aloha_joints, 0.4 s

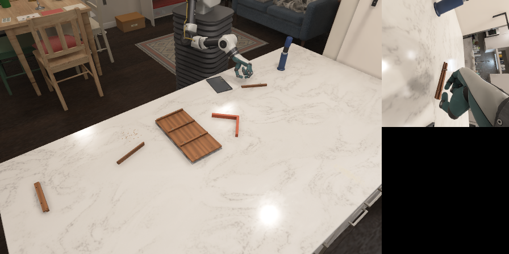R joints 16 29 98 22 -58 -38, 565 -424 37, 33 -47 -82, 85 53 3, 0, tips 17 36 106, 18 58 108, 7 43 74, -10 41 66, -22 39 59. Torso joints 276. Base. Camera 1121 -1612 832, -46 58 -67, 79 61 -1
[0.285, 0.502, 1.714, 0.382, -1.010, -0.669, 0.00, 0.017, 0.036, 0.106, 0.018, 0.058, 0.108, 0.007, 0.043, 0.074, -0.010, 0.041, 0.066, -0.022, 0.039, 0.059, 0.276, 0.000, 0.000, 0.000]

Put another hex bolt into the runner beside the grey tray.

[0.185, 0.755, 1.760, 0.670, -1.046, -0.362, 0.00, 0.017, 0.035, 0.107, 0.018, 0.059, 0.108, 0.007, 0.044, 0.074, -0.010, 0.041, 0.066, -0.021, 0.039, 0.059, 0.276, 0.000, 0.000, 0.000]
